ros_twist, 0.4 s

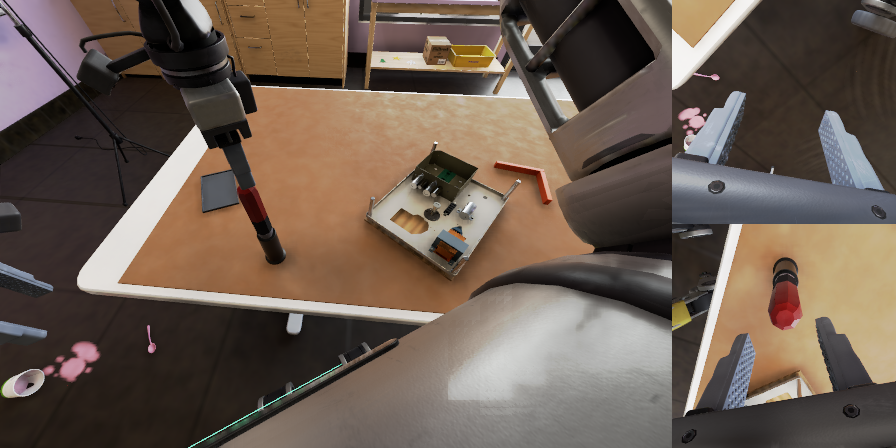R 405 -16 1028, -1 0 -100, 100 9 -1, 50. L 358 299 932, 0 0 -100, -100 -9 0, 60. Base. Head -25 54. Camera 106 -31 1254, 53 -25 -81, -42 -91 0

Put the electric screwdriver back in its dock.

finished: true
